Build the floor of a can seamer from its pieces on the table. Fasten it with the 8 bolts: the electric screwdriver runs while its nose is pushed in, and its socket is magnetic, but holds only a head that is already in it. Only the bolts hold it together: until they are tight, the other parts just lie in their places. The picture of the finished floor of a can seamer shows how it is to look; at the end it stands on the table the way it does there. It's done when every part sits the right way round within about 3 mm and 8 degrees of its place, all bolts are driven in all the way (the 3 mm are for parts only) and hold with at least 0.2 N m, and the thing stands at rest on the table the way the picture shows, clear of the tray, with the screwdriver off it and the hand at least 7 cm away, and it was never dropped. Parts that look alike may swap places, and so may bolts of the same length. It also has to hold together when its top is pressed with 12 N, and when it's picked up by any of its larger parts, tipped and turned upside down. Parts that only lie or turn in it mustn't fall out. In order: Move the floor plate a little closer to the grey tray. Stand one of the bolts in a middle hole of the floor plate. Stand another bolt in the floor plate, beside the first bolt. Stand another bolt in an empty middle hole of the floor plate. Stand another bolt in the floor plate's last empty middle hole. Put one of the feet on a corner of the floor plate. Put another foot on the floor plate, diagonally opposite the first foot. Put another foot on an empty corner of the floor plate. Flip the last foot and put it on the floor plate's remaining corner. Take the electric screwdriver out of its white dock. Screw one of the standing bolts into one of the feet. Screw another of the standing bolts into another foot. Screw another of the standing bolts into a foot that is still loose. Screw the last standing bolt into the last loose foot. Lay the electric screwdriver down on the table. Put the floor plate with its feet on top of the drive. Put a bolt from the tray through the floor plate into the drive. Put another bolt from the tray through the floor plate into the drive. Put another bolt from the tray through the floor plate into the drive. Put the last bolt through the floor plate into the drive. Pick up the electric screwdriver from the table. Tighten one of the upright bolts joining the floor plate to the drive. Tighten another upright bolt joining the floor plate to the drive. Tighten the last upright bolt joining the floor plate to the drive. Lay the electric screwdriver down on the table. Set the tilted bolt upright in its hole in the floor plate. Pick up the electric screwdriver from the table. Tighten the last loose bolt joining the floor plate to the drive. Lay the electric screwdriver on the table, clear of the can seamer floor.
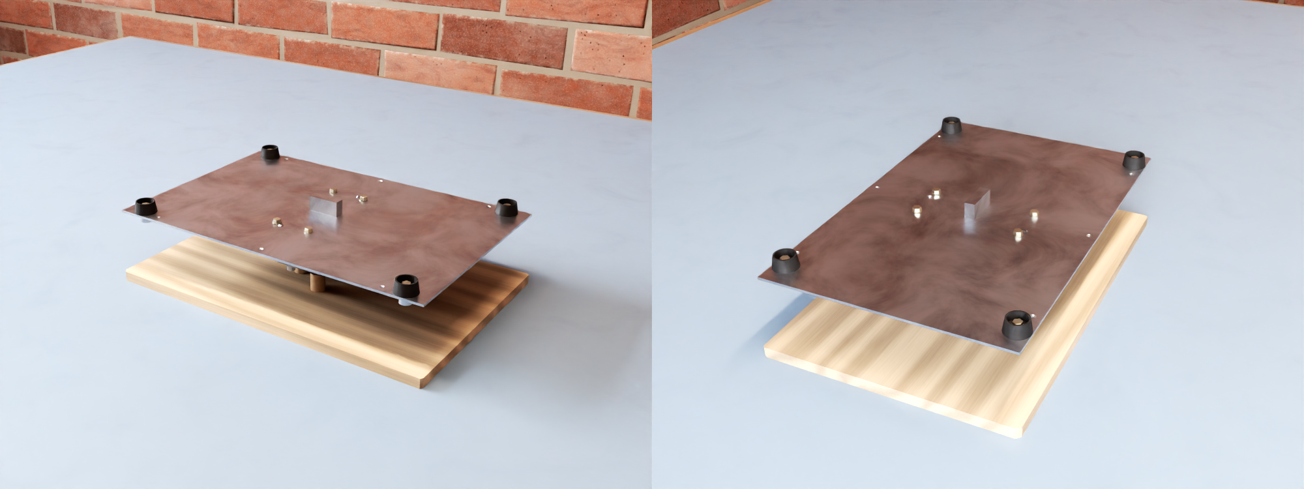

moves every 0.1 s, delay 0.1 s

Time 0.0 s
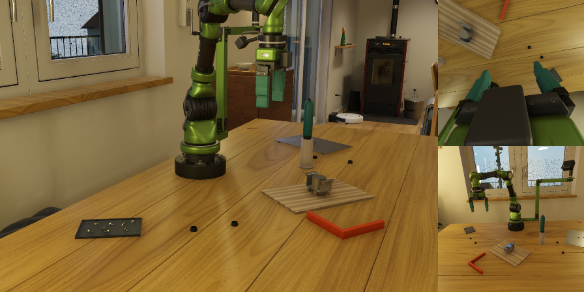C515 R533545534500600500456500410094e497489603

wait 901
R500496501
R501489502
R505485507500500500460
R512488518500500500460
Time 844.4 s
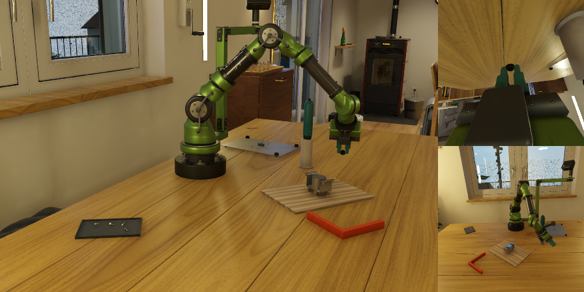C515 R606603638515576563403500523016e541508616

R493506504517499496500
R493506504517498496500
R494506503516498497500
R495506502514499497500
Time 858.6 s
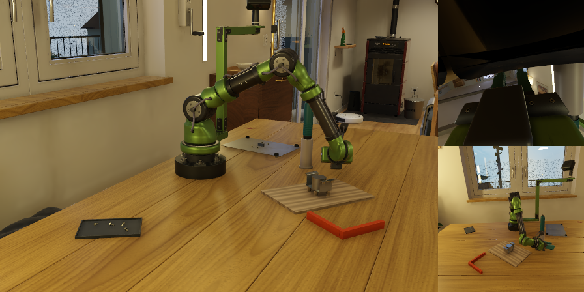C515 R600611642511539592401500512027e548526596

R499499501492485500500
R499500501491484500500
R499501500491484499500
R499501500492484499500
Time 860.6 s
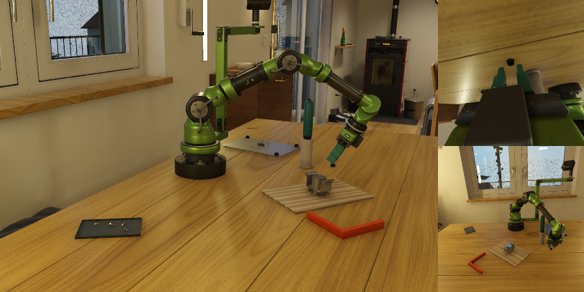C515 R598612641457588521456500410027e555526622

R500501499497487494500
R499501499498488495500
R499500499499490496500
R500500499499493498500
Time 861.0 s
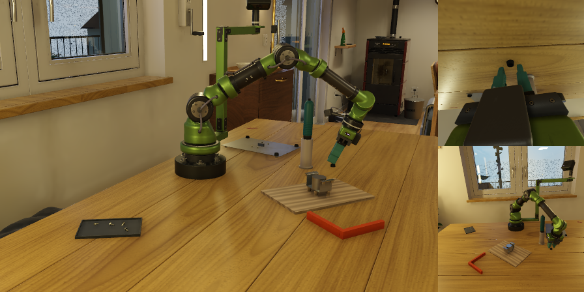C515 R598613640462592510475500403027e552523624

R501500499499495498500
R500500499500497499500
R500500500
hold
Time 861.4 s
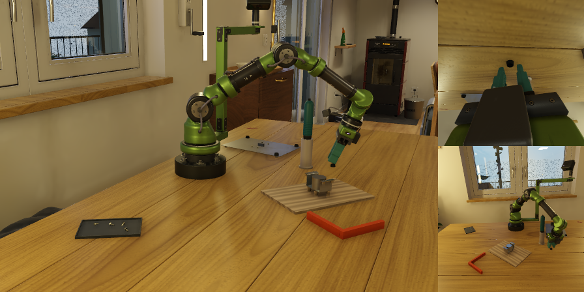C515 R598613640463593507481500402027e552522625

hold
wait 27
R500503500
R501507499
R501507499
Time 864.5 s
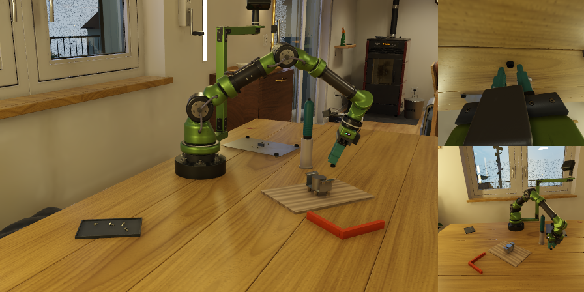C515 R598614640463593507481500402027e552522625

R500505500
R500503500
R500502500
hold
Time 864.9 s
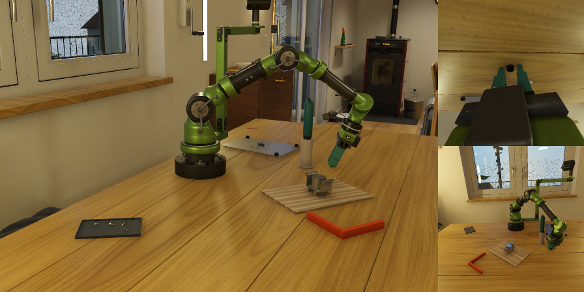C515 R598616640463593507481500402027e553524625

R500500500500500500474
hold
hold
hold
hold
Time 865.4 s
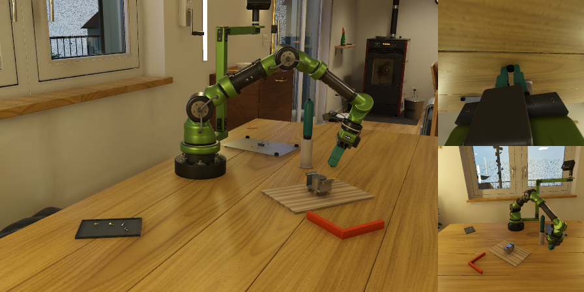C515 R598616640463593507481500402015e553524625

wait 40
R499493502
R498485505500499499500
R493481513500499497500
R488480522500499496500
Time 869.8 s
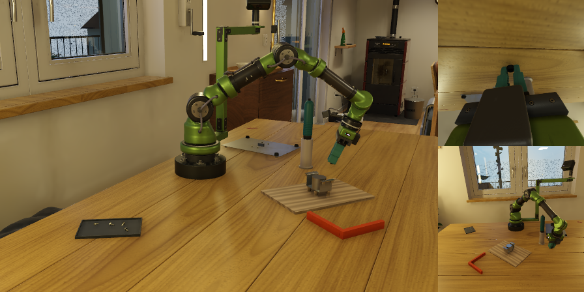C515 R598613641464593507481500402015e552521625

R484481531499499495500
R482484538498499493500
R481487541496499491500
R482489542495499491500
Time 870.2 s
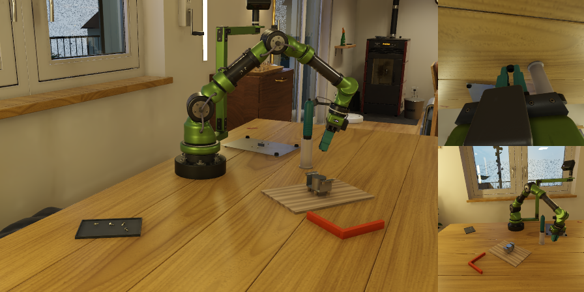C515 R591605653472596505483500401015e543511631

R481492544494499491500
R481494545492499491500
R481497545490500492500
R482499545489501492500e492504526
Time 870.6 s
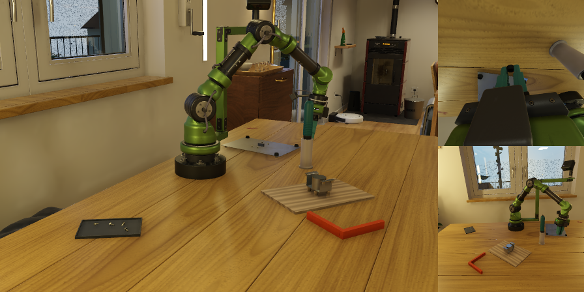C515 R583601673486599495484493402015e533505642

R481502544488502493500e500510523
R480503542488503494500e504516525
R477505541487504495500e506521528
R473506539487505497500e506525530
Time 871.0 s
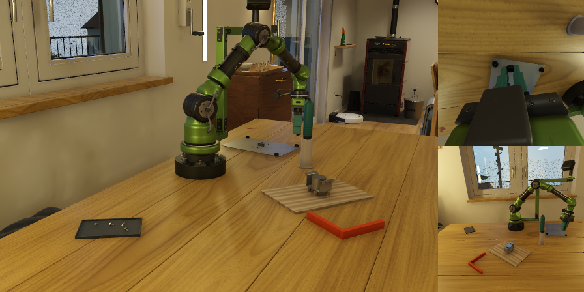C515 R574601692496597477480477405015e532509653

R469506535489507499500e508527526
R464506530491508501500e511529519
R458507522496509504500e514521506
R453506513502510507500
